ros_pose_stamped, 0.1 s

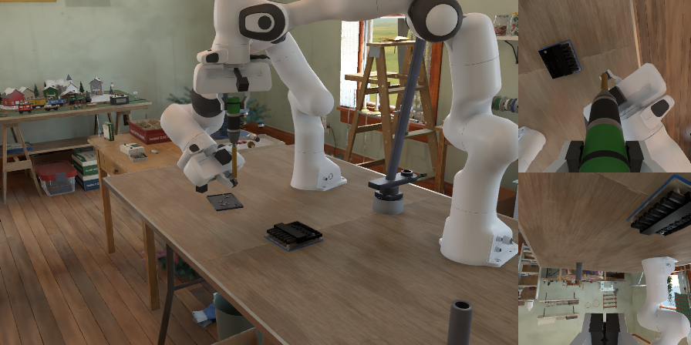R 573 -34 193, -33 71 -62, -91 -42 0, 3. L 569 -17 411, 0 -2 -100, 97 -25 1, 35. Camera 1202 1146 635, -50 -82 -30, -85 52 -2
right_pose: {position: {x: 0.5728, y: -0.0335, z: 0.1933}, orientation: {x: -0.758, y: 0.485, z: 0.369, w: 0.233}}
right_gripper: {position: 0.0026}
left_pose: {position: {x: 0.5686, y: -0.0168, z: 0.4114}, orientation: {x: 0.790, y: 0.612, z: -0.004, w: 0.009}}
left_gripper: {position: 0.0349}

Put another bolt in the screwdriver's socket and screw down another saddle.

right_pose: {position: {x: 0.5730, y: -0.0323, z: 0.1972}, orientation: {x: -0.769, y: 0.464, z: 0.375, w: 0.228}}
right_gripper: {position: 0.0001}
left_pose: {position: {x: 0.5657, y: -0.0200, z: 0.4082}, orientation: {x: 0.794, y: 0.608, z: 0.003, w: -0.001}}
left_gripper: {position: 0.0000}
